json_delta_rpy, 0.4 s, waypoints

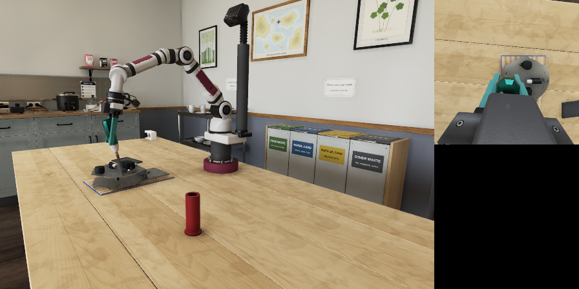R 516 -7 196, 19 1 -98, 0 -100 -1, 31. Camera 809 1027 377, -60 -78 -19, -80 61 1

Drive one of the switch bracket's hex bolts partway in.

{"arm": {"position": {"x": -10.7, "y": 0.6, "z": 3.9}, "rotation": {"roll": -0.3, "pitch": -4.6, "yaw": 0.0}, "grip": 0.00}}
